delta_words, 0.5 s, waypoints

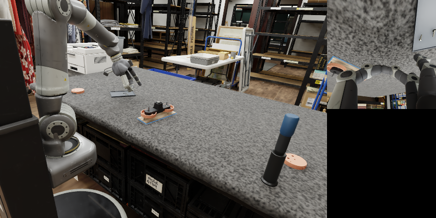R -150 349 1053, 44 90 2, 0 -2 100, 0, tips 0 -11 158, 30 95 176, 0 8 160, -30 95 176. Base. Camera 427, 3 40 92, 100 -7 0

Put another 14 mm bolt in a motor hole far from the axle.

R right 86 up 10 near 143 tipnear 4 cw 24 tipright 15t500510494i500500500m500485490r500500500
